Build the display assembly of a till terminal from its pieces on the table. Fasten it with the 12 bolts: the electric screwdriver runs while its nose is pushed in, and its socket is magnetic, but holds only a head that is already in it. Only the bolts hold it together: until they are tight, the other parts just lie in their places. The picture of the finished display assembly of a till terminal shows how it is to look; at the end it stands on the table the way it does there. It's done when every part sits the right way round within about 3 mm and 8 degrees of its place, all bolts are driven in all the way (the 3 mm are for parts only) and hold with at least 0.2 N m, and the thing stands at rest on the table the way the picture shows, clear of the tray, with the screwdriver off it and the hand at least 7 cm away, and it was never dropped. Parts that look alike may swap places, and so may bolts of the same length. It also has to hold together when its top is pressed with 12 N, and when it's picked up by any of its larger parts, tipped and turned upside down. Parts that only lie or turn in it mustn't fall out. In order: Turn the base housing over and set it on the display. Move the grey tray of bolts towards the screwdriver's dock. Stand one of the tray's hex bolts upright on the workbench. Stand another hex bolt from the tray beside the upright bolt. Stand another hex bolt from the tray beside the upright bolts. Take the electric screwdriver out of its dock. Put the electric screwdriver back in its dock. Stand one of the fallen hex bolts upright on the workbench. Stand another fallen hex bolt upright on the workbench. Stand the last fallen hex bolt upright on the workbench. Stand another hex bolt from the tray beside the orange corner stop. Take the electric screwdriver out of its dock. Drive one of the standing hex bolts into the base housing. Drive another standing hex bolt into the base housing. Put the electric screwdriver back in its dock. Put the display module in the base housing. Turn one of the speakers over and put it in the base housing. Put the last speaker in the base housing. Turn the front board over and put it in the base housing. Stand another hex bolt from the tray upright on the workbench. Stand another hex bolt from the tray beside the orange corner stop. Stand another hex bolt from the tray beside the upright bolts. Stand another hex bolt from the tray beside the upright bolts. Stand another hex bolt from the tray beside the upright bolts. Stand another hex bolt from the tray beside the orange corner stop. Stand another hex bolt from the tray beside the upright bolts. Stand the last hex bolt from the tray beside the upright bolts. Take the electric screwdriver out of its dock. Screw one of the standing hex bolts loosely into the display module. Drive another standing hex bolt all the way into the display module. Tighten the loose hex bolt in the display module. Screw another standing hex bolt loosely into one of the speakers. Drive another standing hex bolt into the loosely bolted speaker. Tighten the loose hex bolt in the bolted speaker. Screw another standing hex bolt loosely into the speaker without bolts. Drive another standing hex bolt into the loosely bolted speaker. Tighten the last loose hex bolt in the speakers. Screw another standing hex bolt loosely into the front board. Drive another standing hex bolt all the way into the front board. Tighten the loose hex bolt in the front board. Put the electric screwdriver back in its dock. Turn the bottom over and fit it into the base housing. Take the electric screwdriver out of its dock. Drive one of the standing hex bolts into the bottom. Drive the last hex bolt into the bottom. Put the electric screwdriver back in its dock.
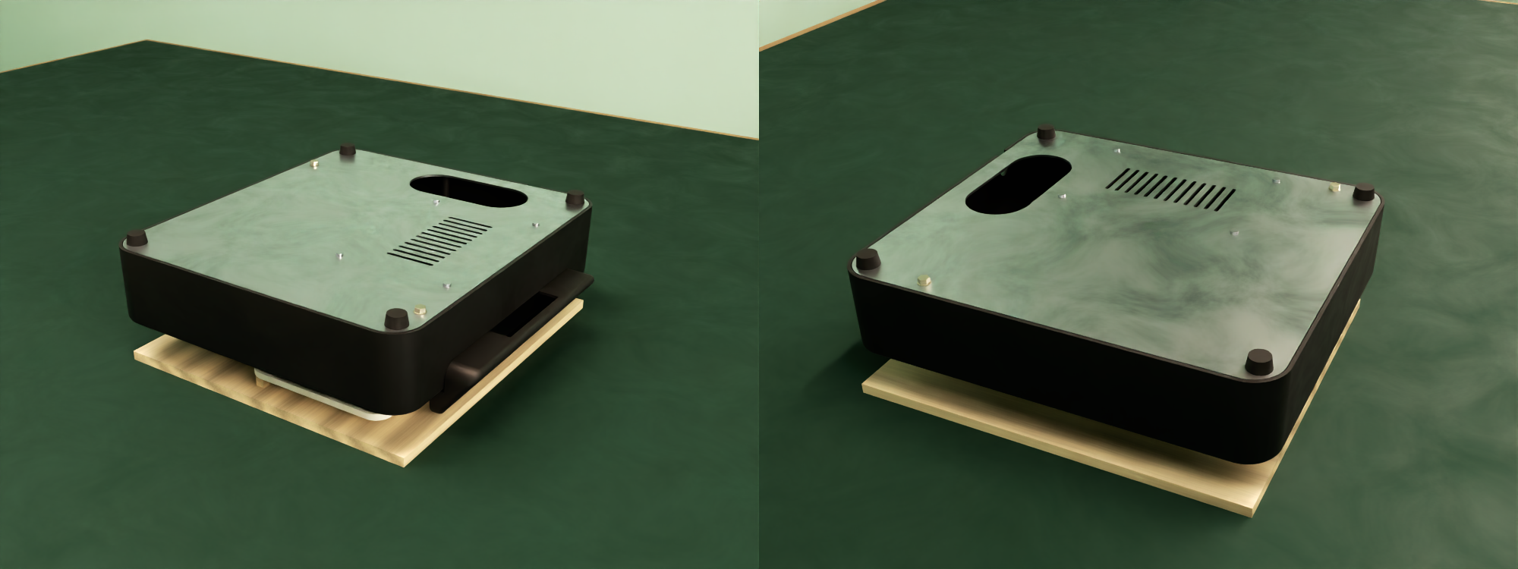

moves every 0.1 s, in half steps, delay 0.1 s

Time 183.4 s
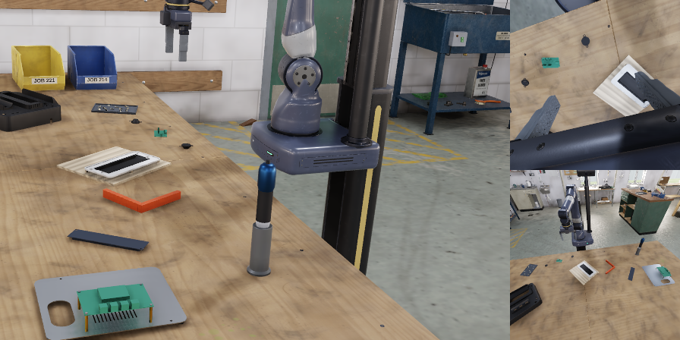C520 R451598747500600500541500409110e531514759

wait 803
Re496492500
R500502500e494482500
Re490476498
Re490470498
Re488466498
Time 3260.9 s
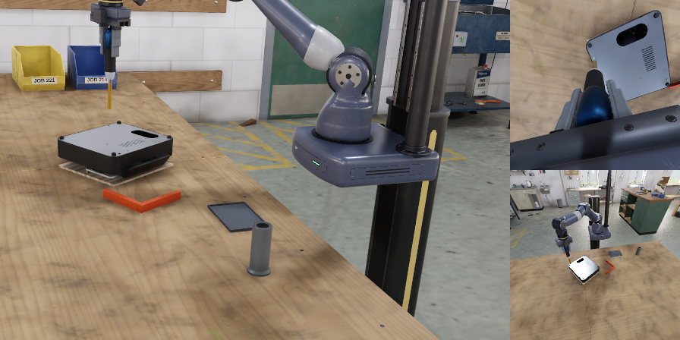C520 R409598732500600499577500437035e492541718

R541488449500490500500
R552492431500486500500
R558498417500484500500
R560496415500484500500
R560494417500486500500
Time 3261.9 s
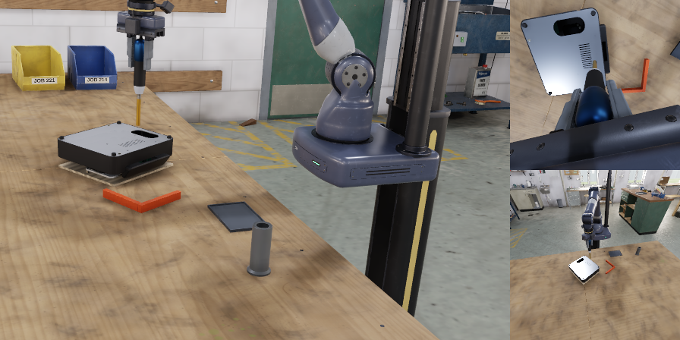C520 R436596691499600499591500459035e516515701

R560494415500484500500
R554494415500484500500
R552496415498486500500
R550496415498486500500
R552494417500484500500
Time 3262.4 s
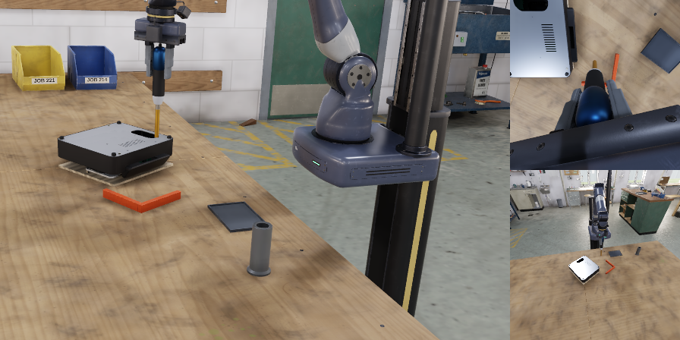C520 R451596667499600499596500473035e526510693

R554494419500484500500
R556494419498484498500
R556492417498484498500
R558492419500484500500
R558494421500484500500
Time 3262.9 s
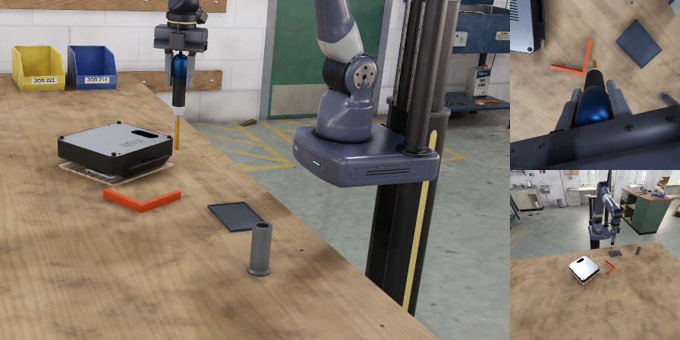C520 R466595644500600499599500488035e533508686

R558496421500484500500
R556498419498484500500
R556500419498484500500
R556496419500484500500
R556492417500484500500
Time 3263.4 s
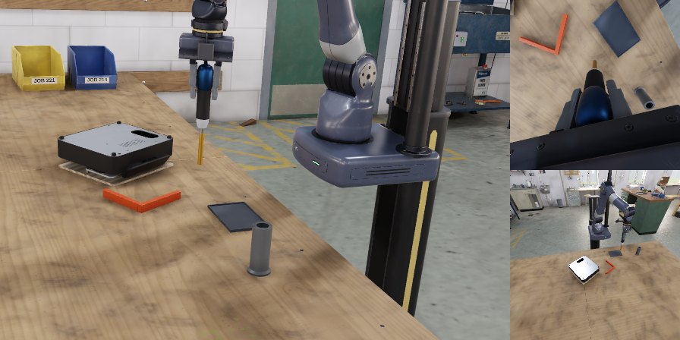C520 R481595621500600499600500504035e538508678

R556496417498484498500
R558504419498484498500
R556502419500484500500
R554498419500484500500
R554498421498484500500
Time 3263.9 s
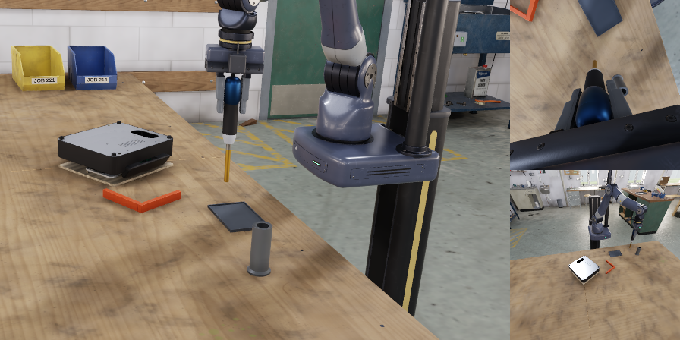C520 R495595600500600500598500517035e541512667

R554500423498486500500
R556498423498486500500
R554496427500484500500
R548496437500486500500
R537498449498490500500
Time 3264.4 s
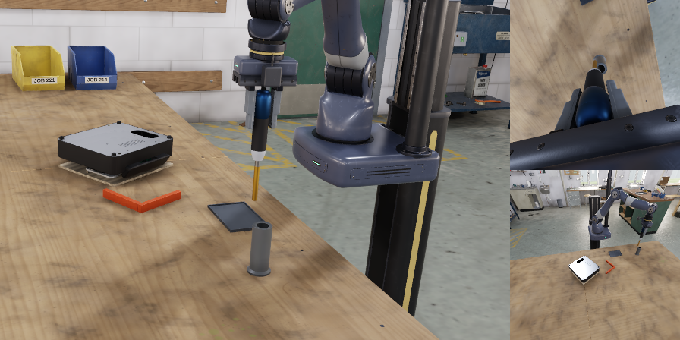C520 R511595576500600500594500533035e544519653

R523500467498494500500
R512500484
R506498496500498500500
hold
hold
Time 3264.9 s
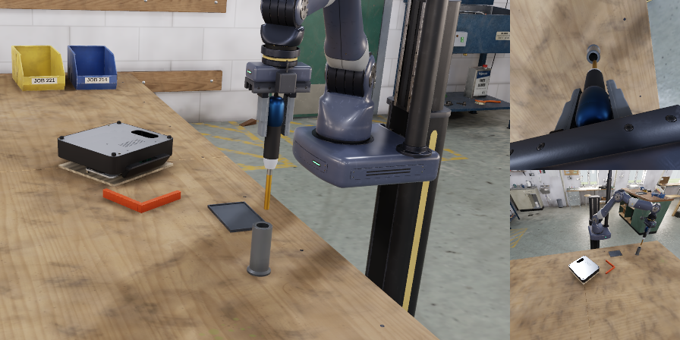C520 R516596569500600499593500537035e545523648

R500498502
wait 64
R500498504
R500504506
R498514506
R498528506
R498540506
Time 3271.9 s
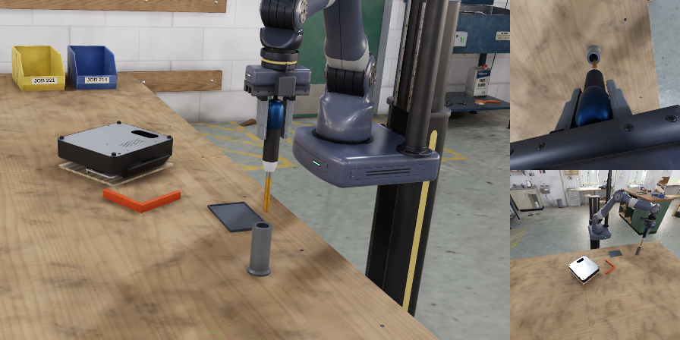C520 R516598569500600499593500537035e545523647

R496550506
R496554504
R498560504
R500558504
R502554504
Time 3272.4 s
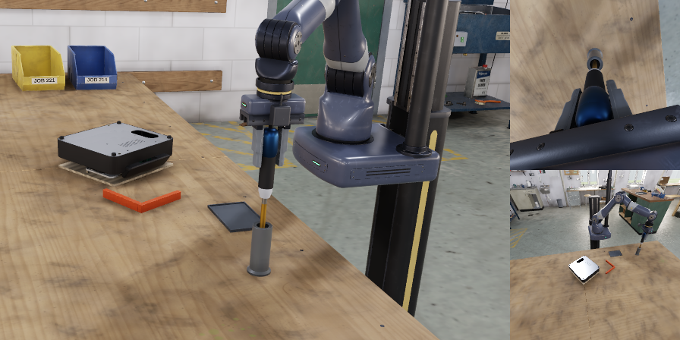C520 R515613570500600499593500537035e544526645

R502546504
R502536504
R502524502
R500516504
R500514504
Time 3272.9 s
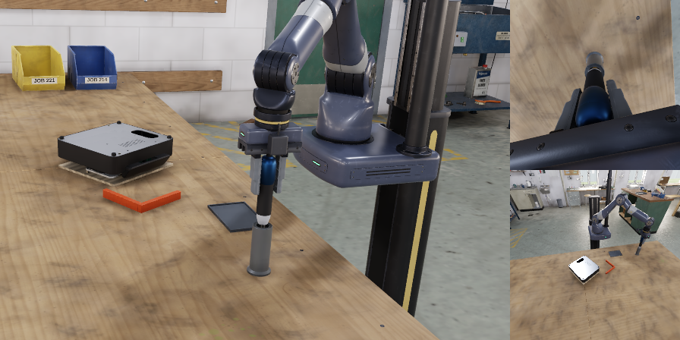C520 R515626570500600499593500537035e542530642

R500508504
R502502504
hold
hold
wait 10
R502500504502500500517
